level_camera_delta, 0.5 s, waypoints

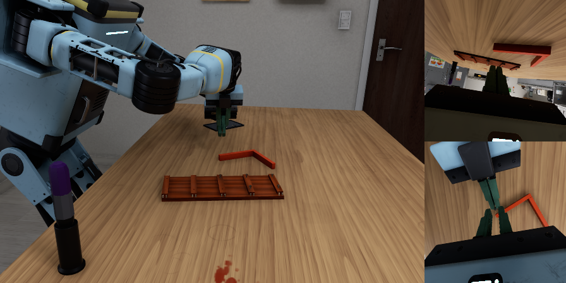R 37 306 1102, -1 94 34, 100 -1 4, 15. L 35 349 1123, 4 59 -81, 100 0 4, 2. Base. Camera 431, 0 32 95, 100 -1 0

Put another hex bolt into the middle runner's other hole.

R498522507 L500500500499500500498
